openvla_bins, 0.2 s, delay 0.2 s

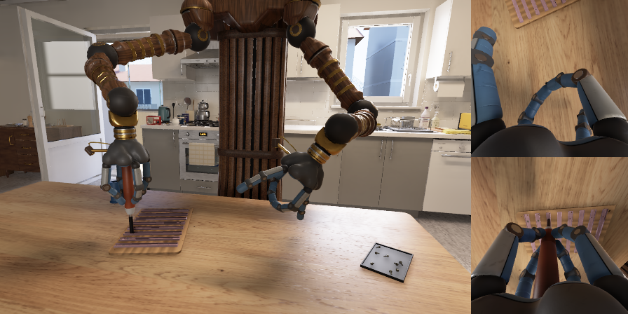R -316 122 798, 0 98 20, 73 -14 67, 21, tips 0 -24 177, 20 -2 178, 3 17 177, -19 5 176. L 107 138 771, -60 75 26, -29 -52 81, 0, tips 0 7 162, 126 0 172, 0 -8 162, -129 0 171. Base. Camera 408, 1 -98 -20

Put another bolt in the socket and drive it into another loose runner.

128 128 128 128 128 128 9 128 128 128 128 128 128 128 128 128 128 128 128 112 123 130 113 144 144 0 128 128 128 128 128 128 128 128 128 128 128 128 128 128 128
